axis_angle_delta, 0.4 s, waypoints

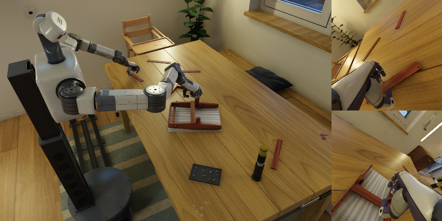R 689 -116 160, 0 0 -100, 88 -48 0, 21, tips 17 21 106, 17 72 107, 7 43 75, -10 40 66, -21 39 59. L 525 560 16, 0 0 -100, -96 -27 0, 25, tips 16 -19 106, 16 -74 108, 6 -43 74, -10 -40 66, -21 -39 60. Base. Camera 125 -1159 1037, 27 73 -63, 91 -40 -7

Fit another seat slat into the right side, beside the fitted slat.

right position: 0.0 0.0 0.0; gripper: 2.1; thumb: 0.0 0.0 -0.1; index: 0.0 0.0 0.0; middle: 0.0 0.0 0.0; ring: 0.0 0.0 0.0; little: 0.0 0.1 -0.1
left position: 0.0 0.1 -2.4; rotation: 0.89 -0.43 0.16 0.2; gripper: 2.4; thumb: 0.0 0.0 0.0; index: 0.0 0.0 0.0; middle: 0.0 0.0 0.0; ring: 0.0 0.0 0.0; little: 0.0 0.0 0.0
